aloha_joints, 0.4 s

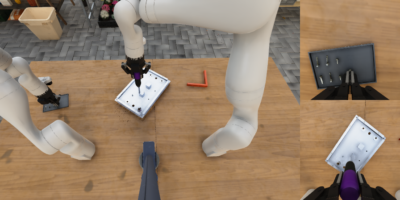R joints 47 27 -7 84 3 69 -54, 365 50 242, 0 1 -100, 0 -100 -1, 31. L joints -41 35 -3 123 4 22 29, 335 555 30, 0 0 -100, 10 -99 0, 2. Camera -94 -2 808, 49 -1 -87, -2 -100 0
[-0.724, 0.611, -0.047, 2.153, 0.074, 0.382, 0.512, 0.02, 0.817, 0.473, -0.115, 1.458, 0.055, 1.206, -0.939, 0.36]

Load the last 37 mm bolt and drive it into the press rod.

[-0.799, 0.542, -0.171, 2.100, 0.034, 0.570, 0.631, 0.00, 0.807, 0.457, -0.115, 1.393, 0.049, 1.286, -0.925, 0.01]
